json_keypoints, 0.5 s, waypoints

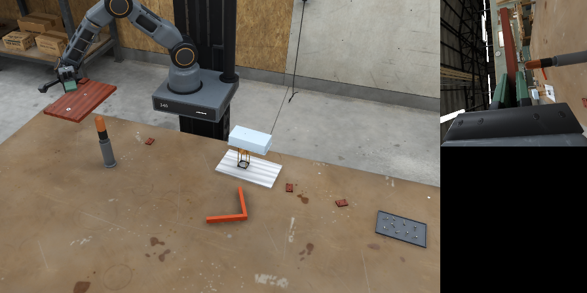R 454 -261 249, 74 68 0, 0 0 -100, 12. Base. Camera 1387 611 979, -72 -24 -65, -32 95 0
{"arm": {"points": [365.6, -341.9, 249.0, 454.1, -260.8, 264.8, 454.1, -261.0, 232.5]}, "base": [0.0, 0.0, 0.000]}

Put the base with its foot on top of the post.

{"arm": {"points": [487.1, -194.4, 299.0, 521.7, -79.5, 309.3, 521.8, -79.5, 289.0]}, "base": [0.1, 0.0, 0.000]}
